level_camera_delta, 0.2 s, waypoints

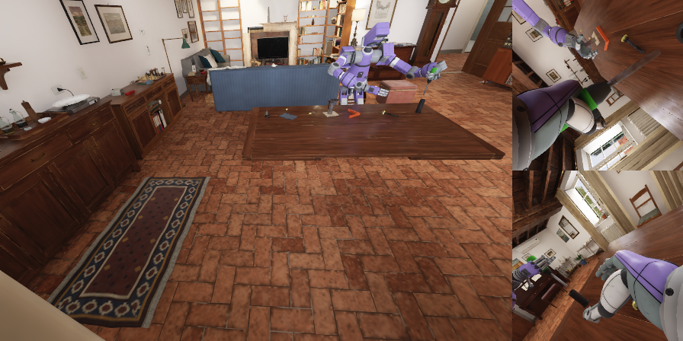R 1111 617 1957, 95 25 17, 17 -1 -98, 69, tips 15 5 124, 21 89 125, 4 89 125, -13 90 122. L 1417 505 1838, -23 14 -96, 96 -14 -24, 0, tips 18 -39 124, 18 -46 124, 6 -40 74, -10 -39 71. Base. Camera 1571, -3 59 81, 100 5 0

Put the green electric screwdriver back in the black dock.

R499500500500500500501t500500500i500500500m500500500r500500500 L499499500501500500500t504472487i505525486m500499496r500499496 B499510500
